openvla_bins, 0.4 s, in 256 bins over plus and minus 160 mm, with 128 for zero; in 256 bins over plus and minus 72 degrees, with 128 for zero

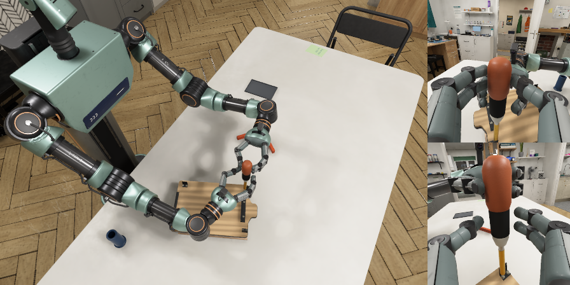R 106 113 966, 66 -65 37, 75 53 -39, 43, tips 0 -31 145, 12 30 146, -12 30 146. L 112 76 930, -37 80 -47, -93 -28 25, 27, tips 0 23 144, 12 -21 146, -12 -21 146. Base. Camera 1088, -5 -56 -83

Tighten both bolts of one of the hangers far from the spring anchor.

129 127 126 128 128 128 108 128 123 128 128 133 128 128 133 128 128 127 127 128 128 128 25 128 128 128 128 128 128 128 128 128 128 128 128
